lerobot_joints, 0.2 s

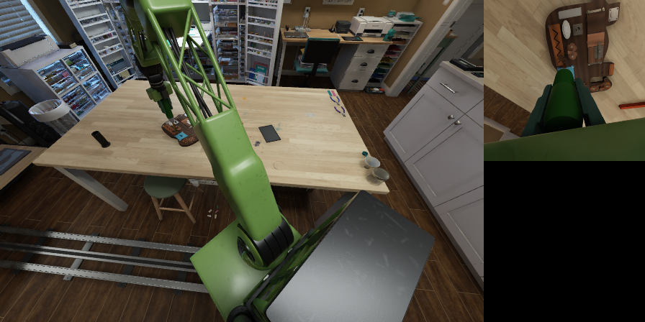R joints 4 36 99 0 45 -17, 865 -52 179, 2 0 -100, 22 -97 1, 37. Torso joints 555. Base. Camera -2 145 710, 48 -41 -78, -65 -76 0
{"j1.pos": 3.7, "j2.pos": 35.7, "j3.pos": 98.5, "j4.pos": 0.2, "j5.pos": 44.7, "j6.pos": -16.7, "grip.pos": 35, "t1.pos": 555.1, "forward.pos": 0.0, "left.pos": 0.0, "turn_left.pos": 0.0}

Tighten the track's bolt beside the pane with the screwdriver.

{"j1.pos": 3.7, "j2.pos": 35.9, "j3.pos": 98.8, "j4.pos": 0.1, "j5.pos": 44.1, "j6.pos": -16.7, "grip.pos": 28, "t1.pos": 554.8, "forward.pos": 0.1, "left.pos": 0.1, "turn_left.pos": 0.0}
